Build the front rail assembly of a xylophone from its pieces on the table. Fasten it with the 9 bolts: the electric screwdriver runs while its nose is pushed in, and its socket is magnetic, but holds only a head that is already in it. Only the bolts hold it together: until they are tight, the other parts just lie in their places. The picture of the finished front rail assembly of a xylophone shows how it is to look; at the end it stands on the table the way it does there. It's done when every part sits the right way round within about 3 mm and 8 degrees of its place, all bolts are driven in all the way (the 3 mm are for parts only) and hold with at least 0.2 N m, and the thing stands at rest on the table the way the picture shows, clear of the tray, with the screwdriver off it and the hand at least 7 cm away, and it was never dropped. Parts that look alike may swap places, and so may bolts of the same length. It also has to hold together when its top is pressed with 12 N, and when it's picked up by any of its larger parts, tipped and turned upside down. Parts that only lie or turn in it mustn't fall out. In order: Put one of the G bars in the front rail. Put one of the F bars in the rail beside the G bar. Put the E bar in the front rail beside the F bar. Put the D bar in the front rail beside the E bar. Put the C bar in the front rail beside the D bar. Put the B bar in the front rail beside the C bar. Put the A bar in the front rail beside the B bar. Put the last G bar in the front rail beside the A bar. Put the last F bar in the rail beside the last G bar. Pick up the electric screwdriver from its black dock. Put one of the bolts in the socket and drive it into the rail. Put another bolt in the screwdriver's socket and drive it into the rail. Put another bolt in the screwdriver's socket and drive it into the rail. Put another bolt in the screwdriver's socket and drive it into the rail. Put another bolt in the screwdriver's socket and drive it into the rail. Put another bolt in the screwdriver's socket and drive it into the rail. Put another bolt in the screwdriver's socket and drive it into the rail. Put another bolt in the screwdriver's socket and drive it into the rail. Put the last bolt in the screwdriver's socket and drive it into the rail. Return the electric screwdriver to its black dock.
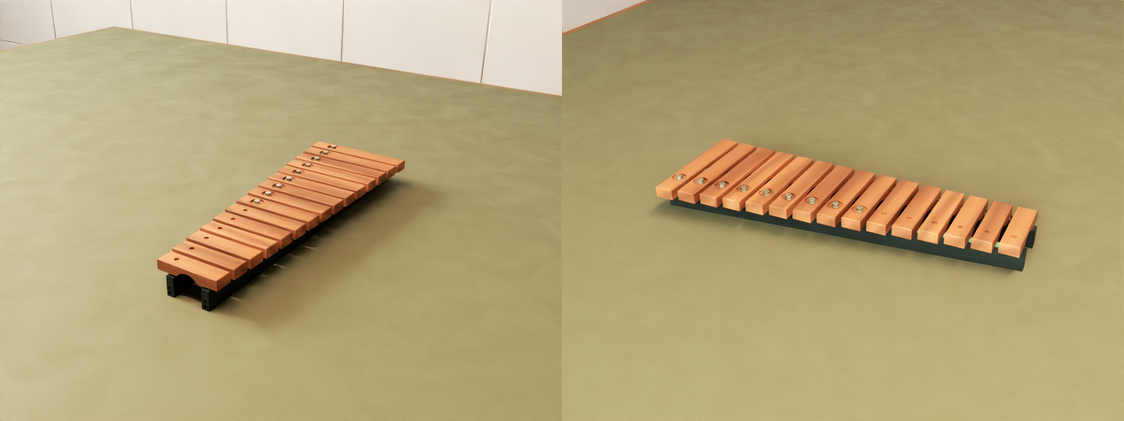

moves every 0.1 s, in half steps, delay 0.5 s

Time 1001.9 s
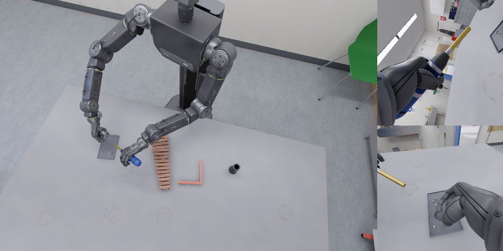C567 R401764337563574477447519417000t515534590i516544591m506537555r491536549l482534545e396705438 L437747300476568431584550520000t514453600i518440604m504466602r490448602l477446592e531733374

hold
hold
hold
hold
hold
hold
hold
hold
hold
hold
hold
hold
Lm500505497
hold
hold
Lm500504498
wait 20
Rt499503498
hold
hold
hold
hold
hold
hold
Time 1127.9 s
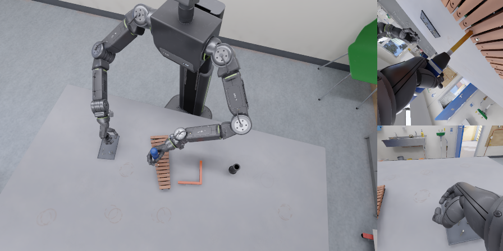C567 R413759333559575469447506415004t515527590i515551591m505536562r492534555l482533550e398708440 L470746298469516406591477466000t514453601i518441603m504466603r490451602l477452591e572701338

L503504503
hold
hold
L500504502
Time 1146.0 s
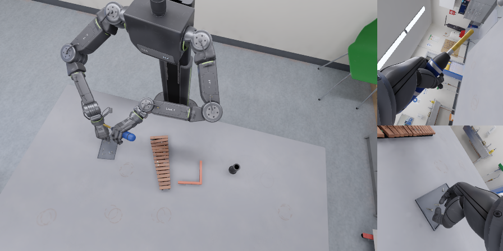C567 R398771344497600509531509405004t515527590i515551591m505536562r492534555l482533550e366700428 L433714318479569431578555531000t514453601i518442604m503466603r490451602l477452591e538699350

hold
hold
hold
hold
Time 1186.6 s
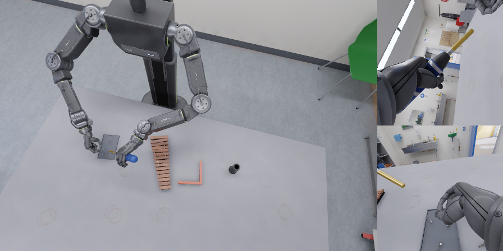C567 R395764323572565476463506407000t514536590i516544591m506537555r492535549l482534544e348704419 L436740297493563423581548532000t514452601i517441604m504466603r490451602l477452591e526704365

Li501503499
Rt500501499i500499500m500500501r500500501l501500501 Ll499500500
Rt500496500i499503501m500501503r500499504l500500502
Rt500492501i499506501m500501504r500499503l501499504 Li500502500m501505498
Rt500492501i499507501m499500504l500499502
Rr500500502l500500502 Ll501500500
Ri500502500m500500502l500500501
Rm500500502 Lm501506496
Rr500500502l500500501
Rl500500501
Rm500499501 Lm501505498l501501500
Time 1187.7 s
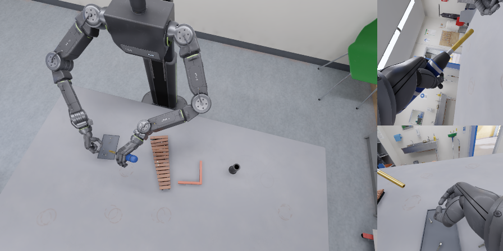C567 R395764323572565476463506407001t514530591i515549592m506538559r492534552l482534547e348704419 L436740297493563423581548532000t514452600i518441604m504466603r490451602l476452591e526704365

Rr500500501l501499501 Lm501504498
hold
Lm501506497
hold
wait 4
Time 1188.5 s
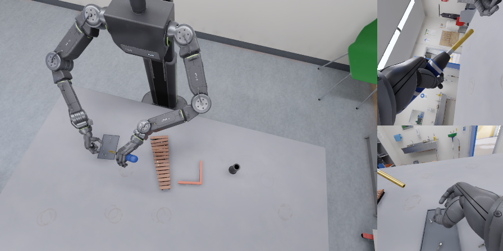C567 R395764323572565476463506407004t514527591i515551592m505536562r492534555l483533550e348704419 L436740297493563423581548532000t514452600i518441604m504466603r490451602l477453591e526704365

Lm501506496l499500500
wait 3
Ll501500500
Lm501504498
hold
hold
Lm501505497
hold
hold
Lm501504498
hold
hold
Lm501505498
hold
Lm501505497
hold
hold
Lm501505498
hold
hold
Lm501506496
hold
hold
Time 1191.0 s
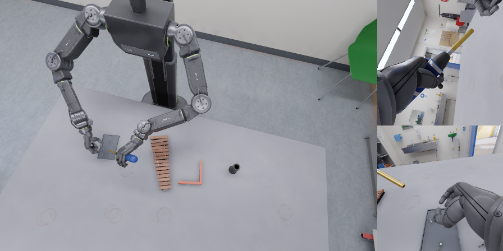C567 R395764323572565476463506407004t514527591i515551592m505536562r492534555l483533550e348704419 L436740297493563423581548532000t514452600i518441604m504466603r490451602l477452591e526704365

Lm501504498
hold
hold
Lm501505497
hold
hold
Lm501504498
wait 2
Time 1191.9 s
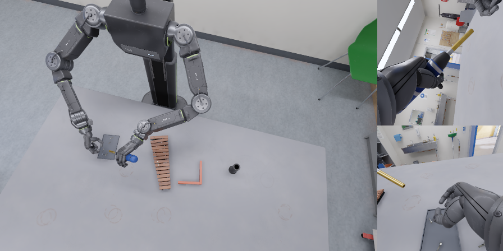C567 R395764323572565476463506407004t514527591i515551592m505536562r492534555l483533550e348704419 L436740297493563423581548532000t514452600i518441604m504466602r490451602l477452591e526704365

Lm501505498
hold
Lm501505497
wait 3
Lm501504498
hold
hold
Lm501505497
hold
hold
Lm501504498
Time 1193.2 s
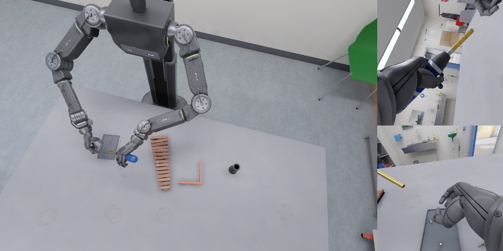C567 R395764323572565476463506407004t514527591i515551592m505536562r492534555l483533550e348704419 L436740297493563423581548532000t514452600i518441604m504466602r490451602l477452591e526704365

hold
hold
hold
Lm501505498
hold
hold
hold
hold
Lm501506496
hold
hold
Lm501505498
Lm501504498
hold
Lm501506497
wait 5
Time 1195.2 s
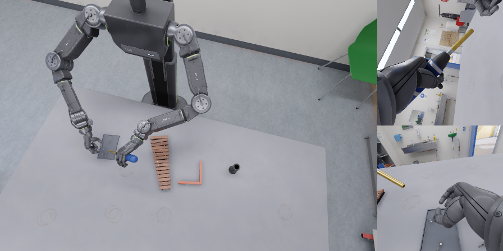C567 R395764323572565476463506407004t514527591i515551592m505536562r492534555l483533550e348704419 L436740297493563423581548532000t514452600i518441604m504466603r490451602l477452591e526704365

hold
Lm501506496
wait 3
Lm501505498
hold
hold
Lm501506496
hold
hold
Lm501505498
Lm501504498
hold
Lm501506496
hold
Lm501505497
Lm501504498
hold
hold
Lm501505498
hold
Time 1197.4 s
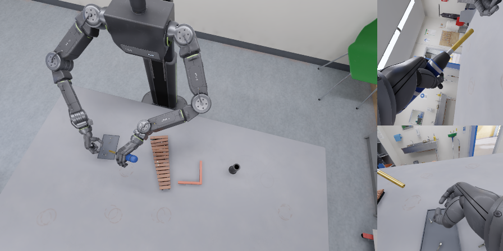C567 R395764323572565476463506407004t514527591i515551592m505536562r492534555l483533550e348704419 L436740297493563423581548532000t514452600i518441604m504467602r490451602l477452591e526704365

hold
hold
Lm501506496
hold
hold
Lm501505498
hold
hold
Lm501506496
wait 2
Lm501505498
Lm501504498
hold
Lm501506496
hold
Lm501505497
Lm501504498
hold
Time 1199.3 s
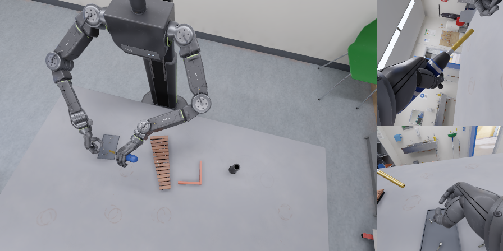C567 R395764323572565476463506407004t514527591i515551592m505536562r492534555l483533550e348704419 L436740297493563423581548532000t514452600i518441604m504466603r490451602l477452591e526704365

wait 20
Li500503500
hold
hold
hold
hold
hold
hold
hold
hold
hold
Lm501504498
R501496512500498502500 L494500510
R497490530500494506500 L483504521502498501500
R492484558501490512500 L464508536507496504500
R489478587501484518500 L446514549510494506500
R483478612502480524500 L434518558510494506500
R480476623501476529500 L428520564510492506500e436530508
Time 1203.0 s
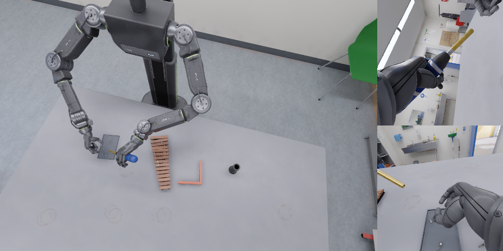C567 R395764323572565476463506407004t514527591i515551592m505536562r492534555l483533550e348704419 L436740297493563423581548532000t514452600i518441604m504466602r490451602l477452591e526704365

R476476624502474531500 L426520566512492505500
R471478621502472532500 L426522566512492507500
R467482612504470532500 L428522566512494507500
R461486599505470534500 L430524565510494508500
